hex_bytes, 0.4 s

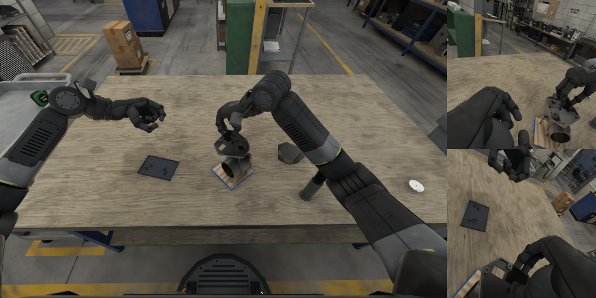R 18 427 410, 1 100 0, -76 0 65, 17, tips 15 32 124, 24 64 125, 6 63 125, -10 43 56, -22 42 51. L -191 386 405, 72 64 -27, -34 0 -94, 6, tips 18 -32 106, 18 -63 107, 6 -43 74, -10 -40 66, -21 -39 60. Base. Head 0 50. Camera 1410, 0 78 63, 100 0 0

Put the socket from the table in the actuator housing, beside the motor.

89E87993080B7F57ABFAD800800800800800800800800800800800800800800800801801800800800800EE4800800800800800800800800800800800800800800800800800800800800
